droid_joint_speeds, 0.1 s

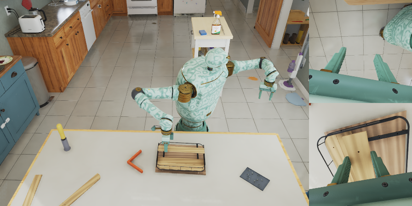R joints 95 131 -90 134 111 -91 -11, 229 -530 105, 8 -9 -99, -66 74 -12, 44. L joints 99 68 -71 124 142 -129 -138, 428 302 182, 0 0 -100, -87 -49 -1, 62. Torso joints 211. Base. Camera 1038 -1284 1305, -61 51 -60, 66 75 -4

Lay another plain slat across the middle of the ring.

[0.09, 0.05, -0.08, 0.04, -0.04, -0.03, 0.00, 0.64, 0.03, 0.03, 0.01, 0.03, 0.03, -0.01, 0.01, 0.43, -0.006, 0.000, 0.000, 0.00]
